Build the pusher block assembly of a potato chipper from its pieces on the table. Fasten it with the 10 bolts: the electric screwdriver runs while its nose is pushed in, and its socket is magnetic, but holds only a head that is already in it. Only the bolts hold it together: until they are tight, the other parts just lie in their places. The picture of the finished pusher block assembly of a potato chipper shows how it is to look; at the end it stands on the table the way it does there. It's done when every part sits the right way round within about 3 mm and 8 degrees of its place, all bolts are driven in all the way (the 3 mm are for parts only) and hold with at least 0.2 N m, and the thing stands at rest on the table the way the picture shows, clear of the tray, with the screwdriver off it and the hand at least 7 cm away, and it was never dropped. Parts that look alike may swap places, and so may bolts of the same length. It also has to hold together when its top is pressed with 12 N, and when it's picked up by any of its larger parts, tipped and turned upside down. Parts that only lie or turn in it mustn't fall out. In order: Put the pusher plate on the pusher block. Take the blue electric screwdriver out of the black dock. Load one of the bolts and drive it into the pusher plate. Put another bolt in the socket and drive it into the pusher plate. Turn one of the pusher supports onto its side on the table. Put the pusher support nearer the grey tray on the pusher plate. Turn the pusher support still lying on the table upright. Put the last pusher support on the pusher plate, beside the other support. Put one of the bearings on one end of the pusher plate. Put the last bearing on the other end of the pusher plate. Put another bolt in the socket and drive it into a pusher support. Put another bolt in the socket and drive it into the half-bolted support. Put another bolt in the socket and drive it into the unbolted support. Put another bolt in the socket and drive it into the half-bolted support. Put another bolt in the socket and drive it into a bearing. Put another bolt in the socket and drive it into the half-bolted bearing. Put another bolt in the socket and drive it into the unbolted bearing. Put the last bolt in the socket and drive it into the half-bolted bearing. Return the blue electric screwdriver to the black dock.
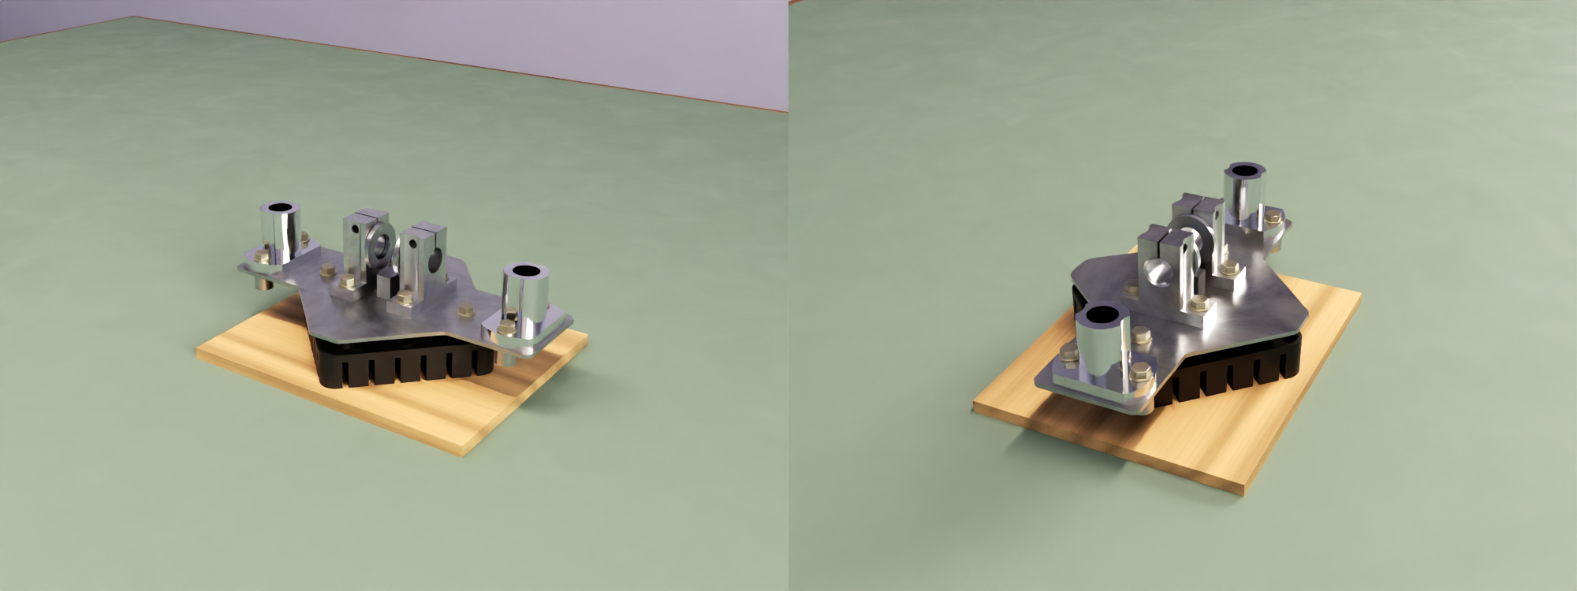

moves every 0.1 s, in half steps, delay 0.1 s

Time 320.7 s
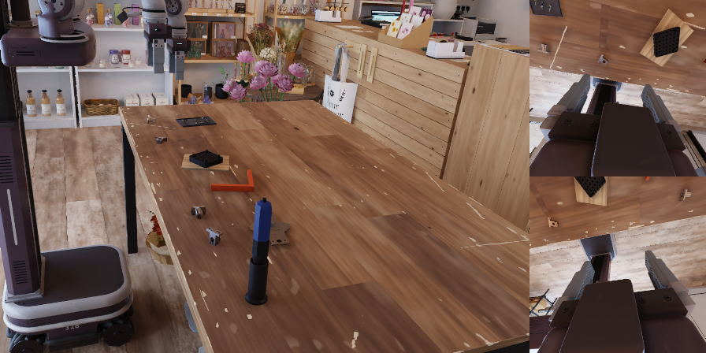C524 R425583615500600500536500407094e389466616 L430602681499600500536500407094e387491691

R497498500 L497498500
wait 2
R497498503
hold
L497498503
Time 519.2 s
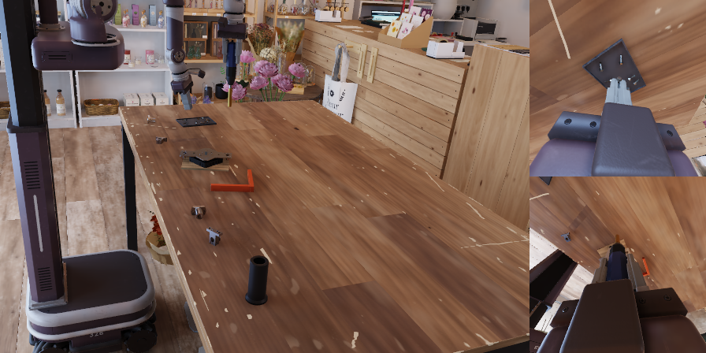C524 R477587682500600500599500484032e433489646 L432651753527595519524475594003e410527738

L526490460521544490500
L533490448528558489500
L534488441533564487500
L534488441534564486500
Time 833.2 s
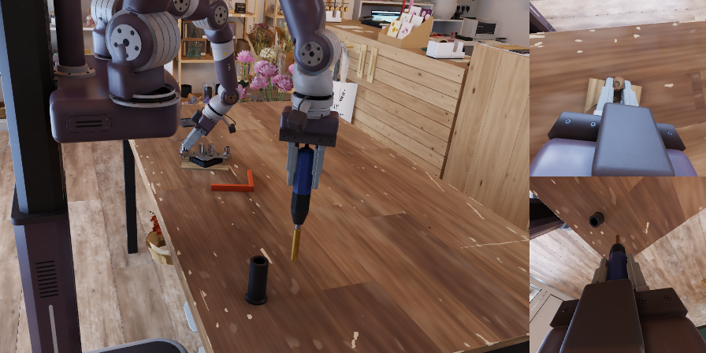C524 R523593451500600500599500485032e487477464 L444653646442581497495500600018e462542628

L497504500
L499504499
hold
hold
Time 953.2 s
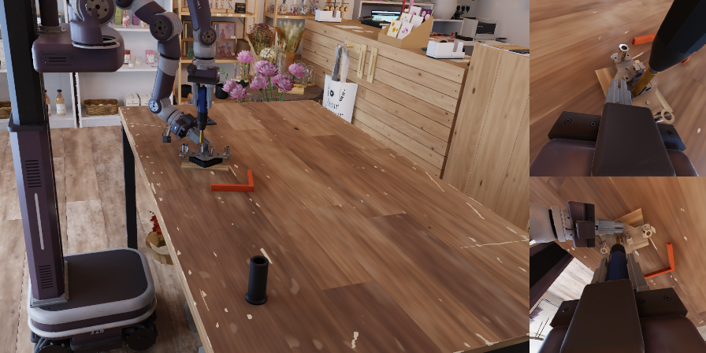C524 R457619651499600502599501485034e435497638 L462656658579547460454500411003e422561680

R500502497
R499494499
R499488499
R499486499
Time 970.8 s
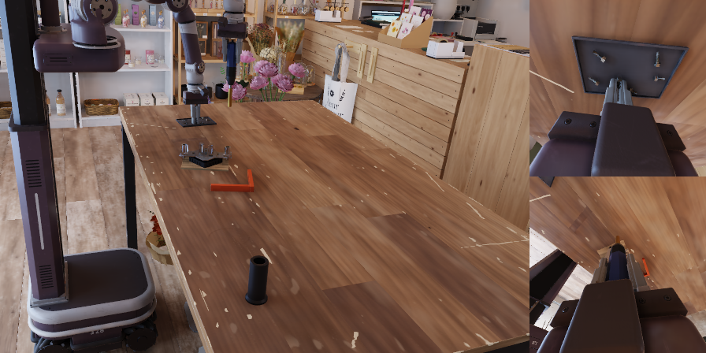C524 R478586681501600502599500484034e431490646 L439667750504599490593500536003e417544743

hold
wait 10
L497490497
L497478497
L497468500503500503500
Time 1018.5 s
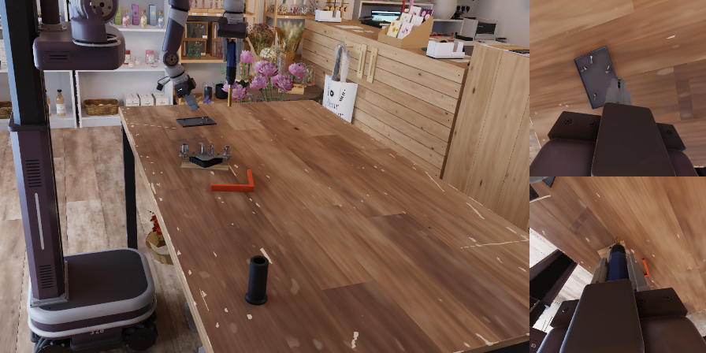C524 R478586682501600502599500484034e431489647 L443648736548585519498523403003e423531726

L555484403492512452500
L555482403489514452500
L555482403485514453500
L554484401483514455500
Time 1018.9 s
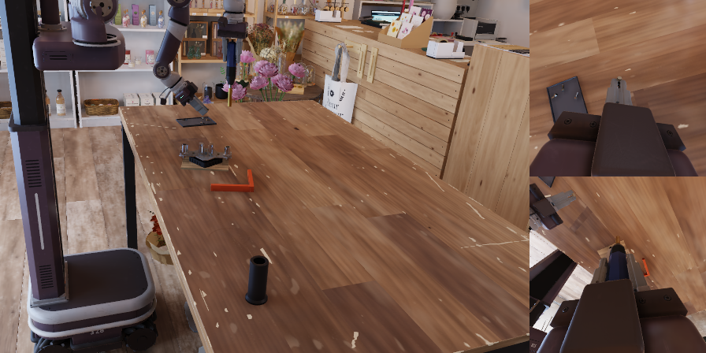C524 R478586682501600502599500484034e431489647 L455645716575565510497519402003e426541711

L553482400480516455500
L553480403479518456500
L553480403477518458500
L548480407480516463500
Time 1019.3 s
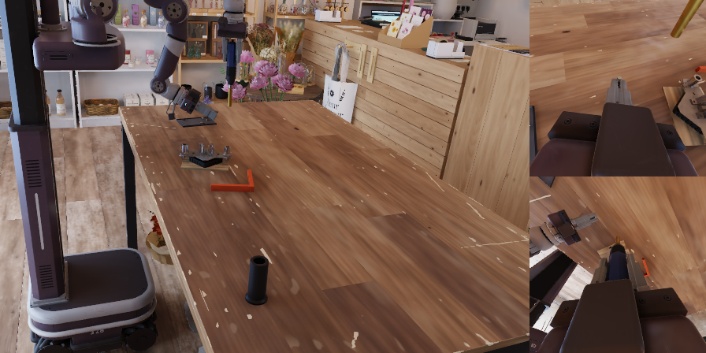C524 R478586682501600502599500484034e431489647 L468641696592538494490507401003e425553697

L540484418486514472500
L531486435490510482500
L520488458
L511490477
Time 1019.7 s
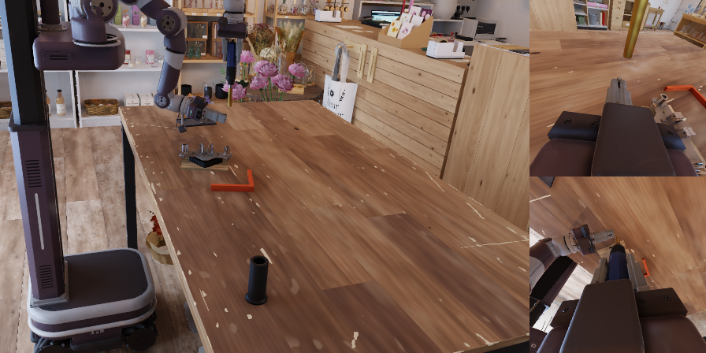C524 R478586682501600502599500484034e431489647 L476638680597520484483500401003e423558689

L504494490
hold
hold
L497500500
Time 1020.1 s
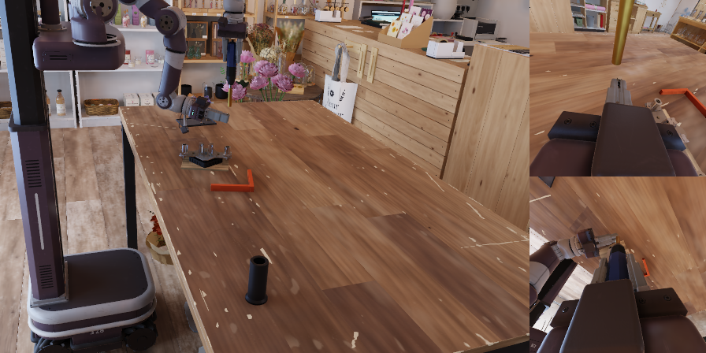C524 R478586682501600502599500484034e432489647 L477637678597520483483500401003e424557687

hold
hold
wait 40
R497500497
R496506496
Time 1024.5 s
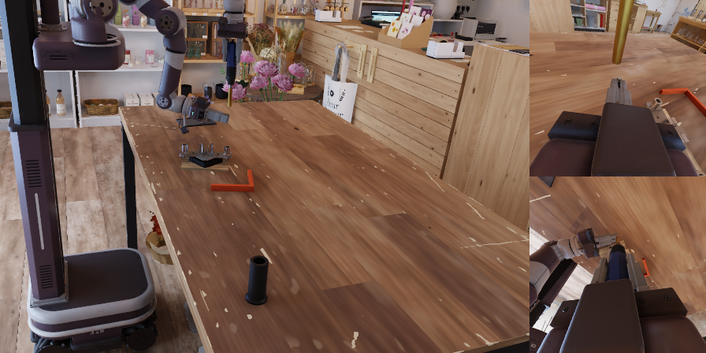C524 R478587681501600502599500484034e432489647 L477637678597520483483500401003e423557687

R494512492
R493518487
R494518489
R494512494
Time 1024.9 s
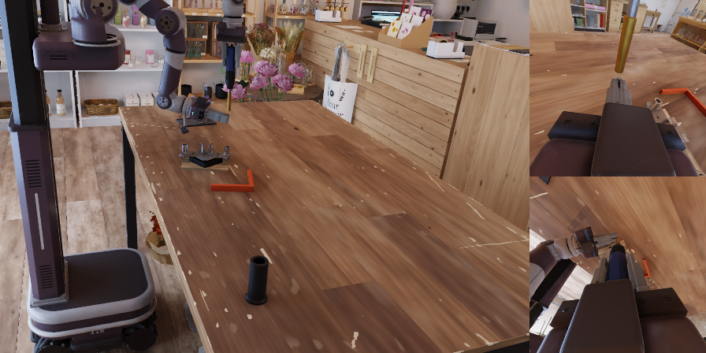C524 R477591679501600502599500484034e432490646 L477637678597520483483500401003e423557687

R496506499 L497496500
R497504500
R497504500
R497502500
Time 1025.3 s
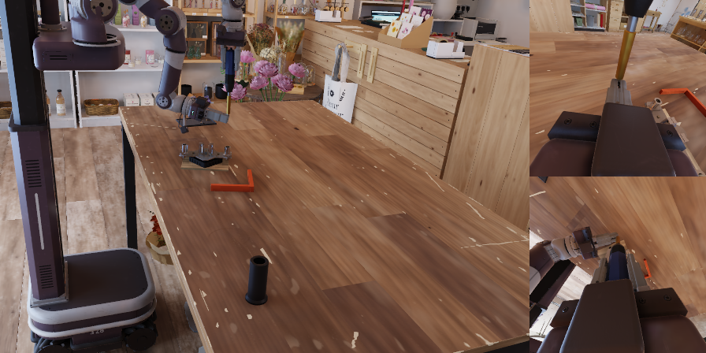C524 R477593679500600502599500484034e433491647 L477637679596520483483500401003e424557687

hold
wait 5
R496498499
R496494499
hold
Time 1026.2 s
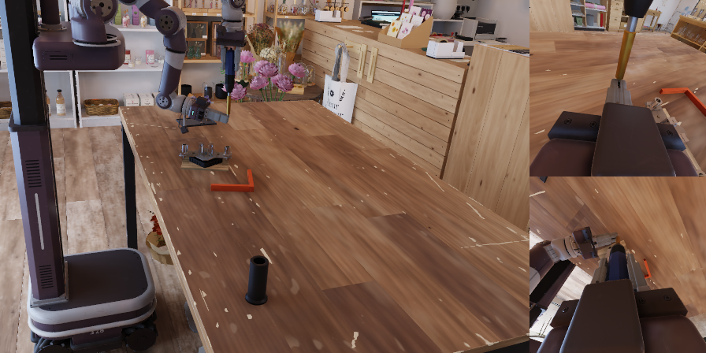C524 R477593679501600502599499484034e433491647 L477637678596520483483500401003e424557687

R496496501
hold
R496500501
R497504500
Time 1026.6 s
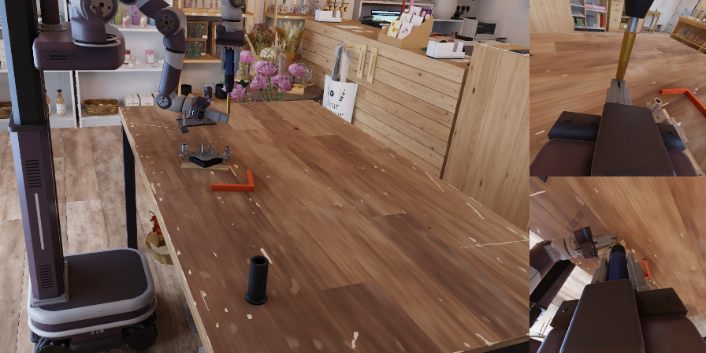C524 R477593679501600502599499484034e433491647 L477637679597520483483500401003e424557687

R496508499
R496508499
R496508501
R496506501
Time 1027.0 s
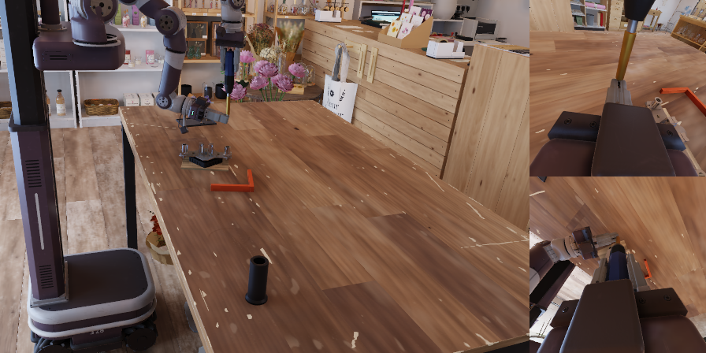C524 R476594679501600502599500484034e433492647 L477637678596521483483500401003e423557687

hold
R497498500
R497494500
R497494500
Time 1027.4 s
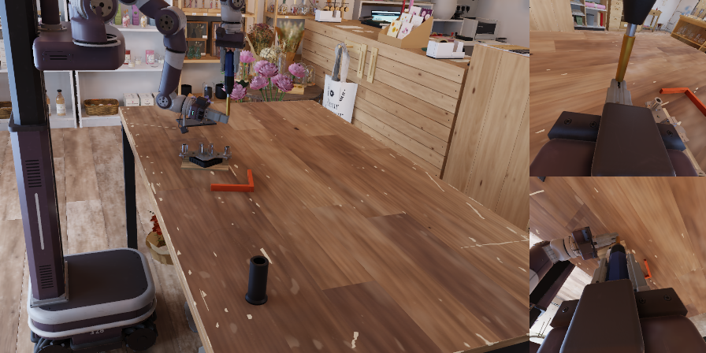C524 R476594679501600502599499485034e433491647 L477637679596521483483500401003e424557687

L499496499500500497500
hold
hold
hold
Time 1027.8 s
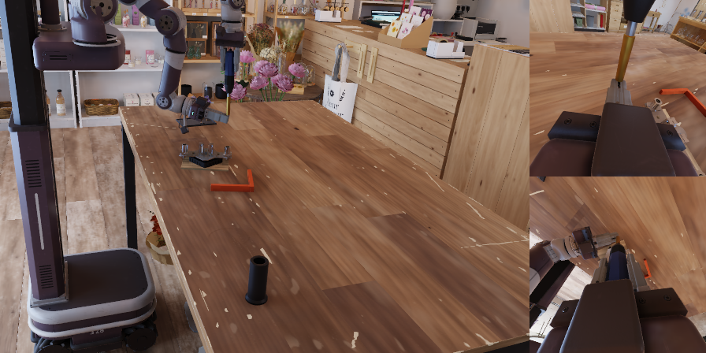C524 R477594679501600501599499484034e433491647 L477637678597520483483500401003e423557687

L497498500500500500521
hold
hold
hold
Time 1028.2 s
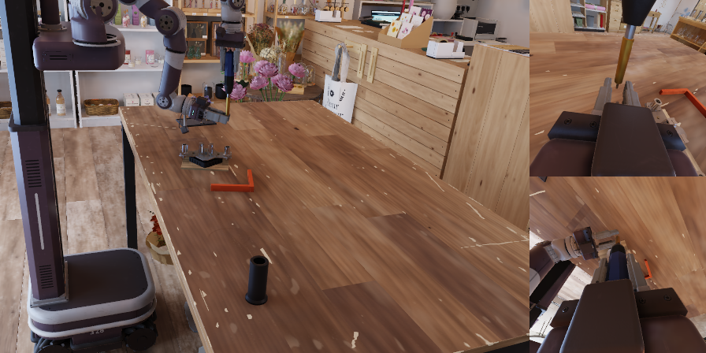C524 R476594679500600502599500484034e433492647 L477637678597520483483500401024e423557687

hold
hold
hold
hold
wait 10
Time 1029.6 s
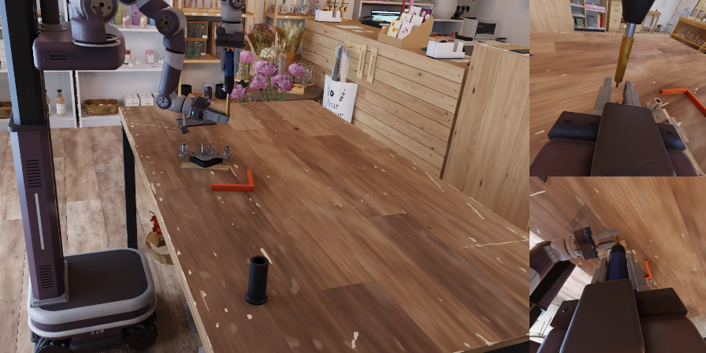C524 R476594679500600502599500484034e433492647 L477637678597520483483500401024e423557687

hold
hold
hold
hold
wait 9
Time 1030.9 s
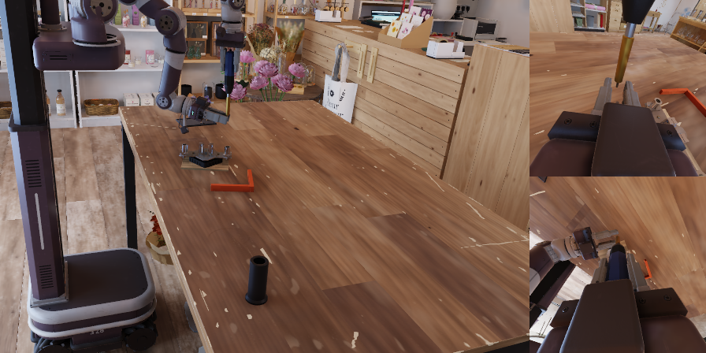C524 R476594679500600502599500484034e433492647 L477637678597520483483500401024e423557687

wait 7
L497498500
R497494500 L493498501
R497490500 L486504500501502501483
R496486499 L482512493503506506500
R492488489 L483526480504512516500
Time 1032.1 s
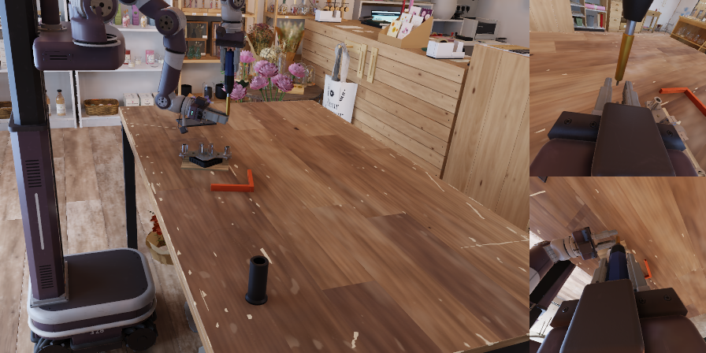C524 R476593679500600501599500484034e433491647 L475638678596521483482501402004e423557688

R487496473 L490542462510520530500
R480506452 L496554448513528538500
R468516433 L504558442514530540500
R459526422 L510556448513528538500
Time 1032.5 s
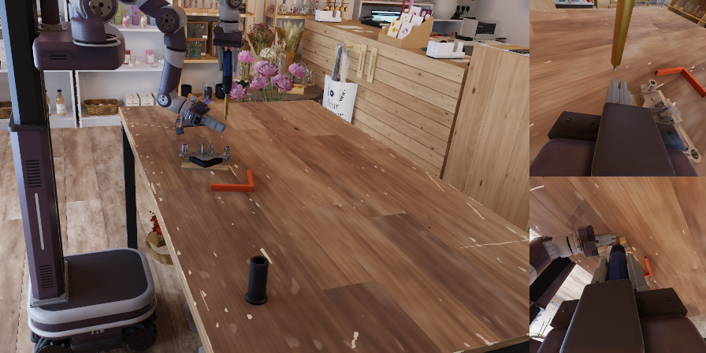C524 R474594672501600503599499484034e431488642 L474648670586542470467502406003e425554686

R459534419 L510550462510520527500
R463540429 L509542477506512517500
R473542448 L507534487
R483544466 L506528494
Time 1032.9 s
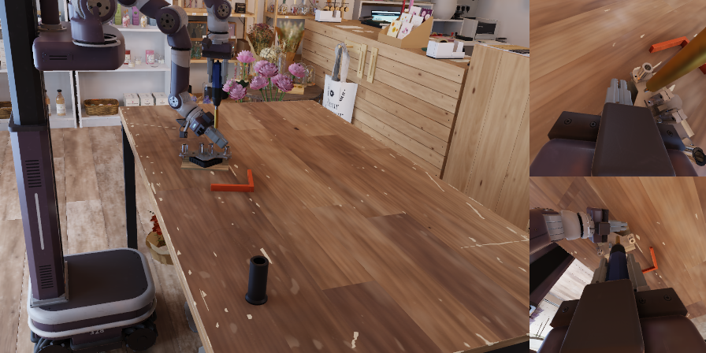C524 R466602657501600503599500484034e432488636 L477658662573557463455500411003e425558685

R492546483 L504522499
R497540494 L501516499
R499524499 L497510500
R497510500 L497504500
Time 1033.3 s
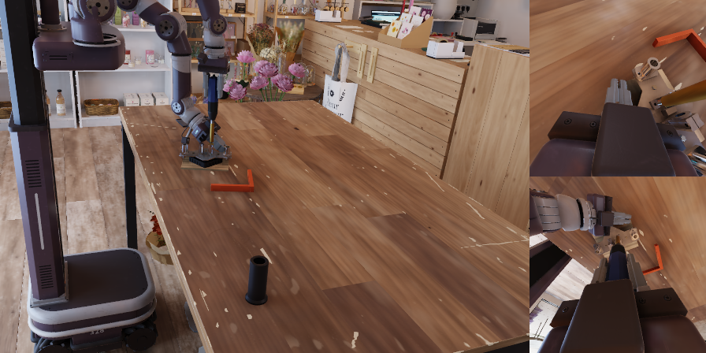C524 R465612653500600502599500485034e436494637 L478663661573558463455500411003e424562685

R496502499 L497502500
hold
L497502500
R499496501
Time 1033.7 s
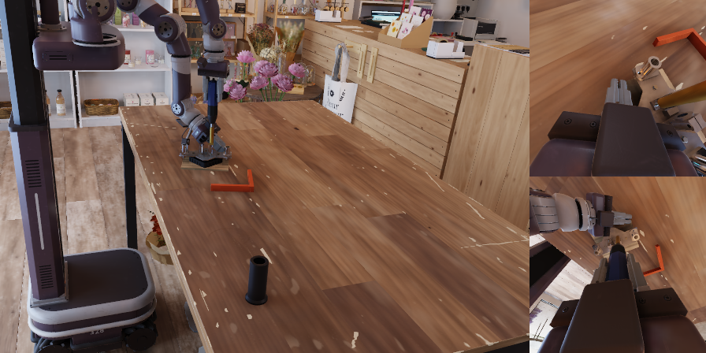C524 R465614653500600502599500484034e436494637 L478663661573557463455500411003e424562685

hold
hold
hold
hold
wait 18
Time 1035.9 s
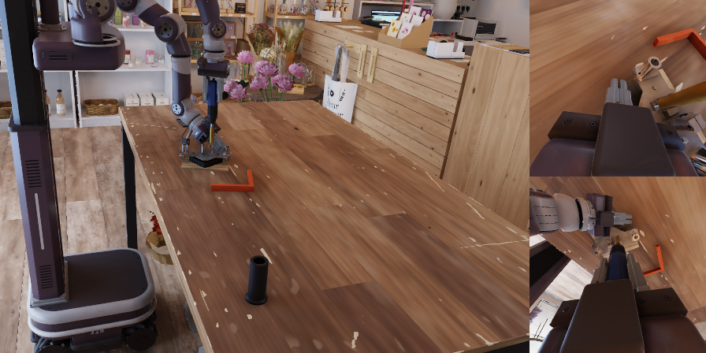C524 R465614653500600502599500485034e436494637 L478663661573557463455500411003e424562685

hold
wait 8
R499496499
R497498497
R499498496
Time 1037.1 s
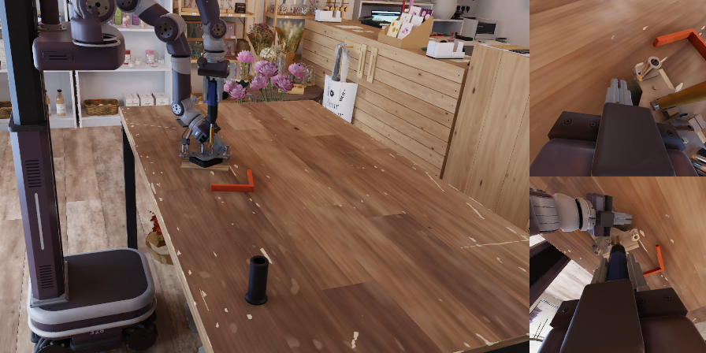C524 R465614653500600502599500485034e436494637 L478663661573557463455500411003e424562685

R499500496
R500504497
R499506499
R499504501
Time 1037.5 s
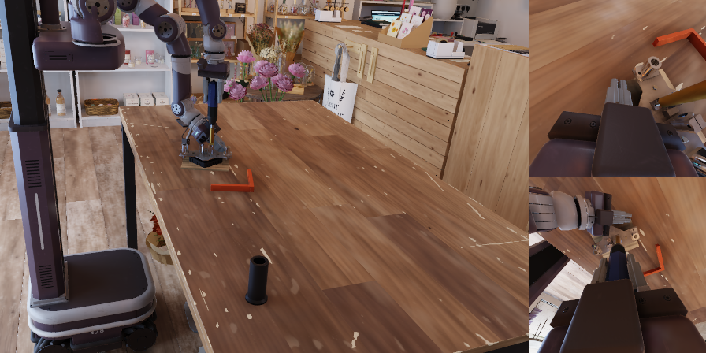C524 R465615652500600502599500485034e437495637 L478663661573557463455500411003e424562685

R499504501
R499502501
R499500501
R499502501
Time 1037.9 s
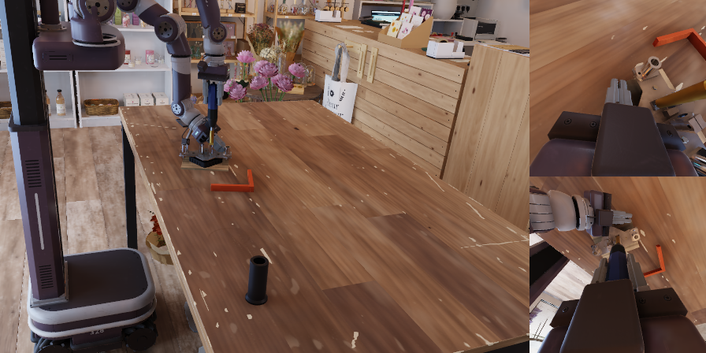C524 R465616652500600502599500485034e438496637 L478663661573557463455500411003e424562685

R499504501
R499502501
R497504500
R499504499
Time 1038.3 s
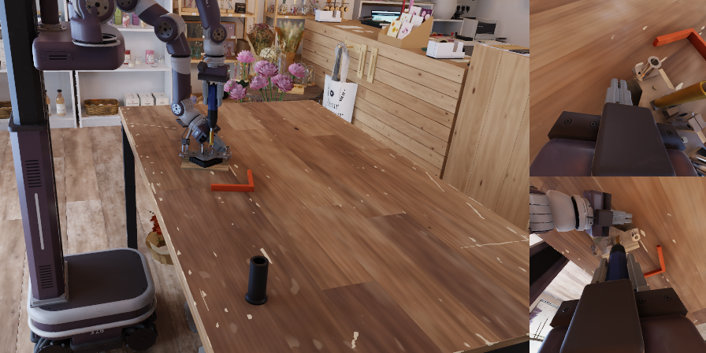C524 R465617652500600502599500484034e438497638 L478663661573557463455500411003e424562685

hold
hold
hold
hold
